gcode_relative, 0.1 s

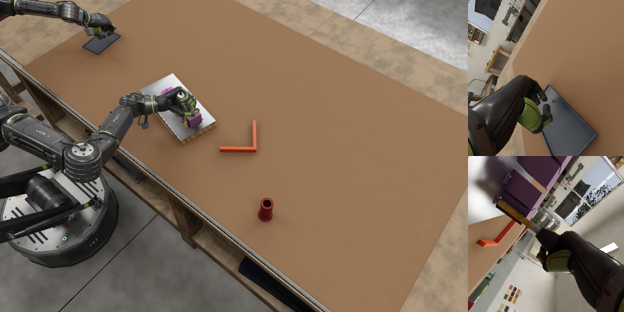R 495 -574 920, 20 -98 -4, 98 21 -4, 0, tips 35 63 103, 20 36 70, 5 35 69, -9 31 64, -22 31 61. L 632 126 781, 8 20 -98, -98 19 -5, 0, tips 17 -36 106, 18 -58 108, 7 -44 74, -10 -40 66, -21 -39 60. Base. Camera -36 -1171 1863, 42 35 -84, 64 -77 0

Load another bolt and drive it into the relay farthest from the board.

T2 G91 G1 X0.0 Y0.0 Z0.0 A0.0 B0.0 C0.0 S0.0
